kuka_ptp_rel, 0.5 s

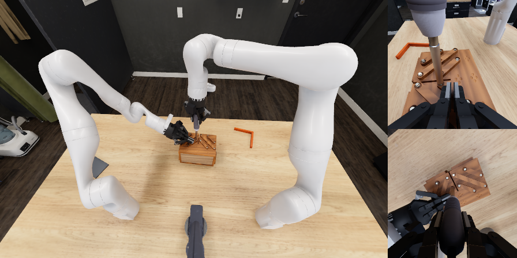R joints 23 28 -39 74 17 83 -90, 392 19 1080, 0 1 -100, -50 -86 -1, 29. L joints -21 46 -31 121 -61 47 151, 383 55 923, -16 -87 -46, -98 18 0, 4. Camera -84 4 1581, 64 4 -77, 6 -100 0

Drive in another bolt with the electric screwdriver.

R: PTP_REL {A1 0.08, A2 0.13, A3 0.11, A4 0.40, A5 0.05, A6 -0.52, A7 -0.10}
R: GRIP(19.4)
L: GRIP(5.4)
